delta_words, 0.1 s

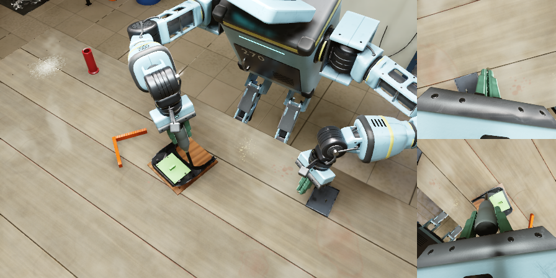R -85 804 612, 16 99 -2, -88 13 -45, 37. L 290 978 530, -22 96 -18, -47 6 88, 2. Base. Camera 1062, -1 80 60, 100 1 0

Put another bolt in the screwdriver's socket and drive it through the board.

R up 3 near 5 tipright 3 close 37 L left 44 up 7 away 9 tipnear 5 cw 1 tipleft 6 open 2 B500500500
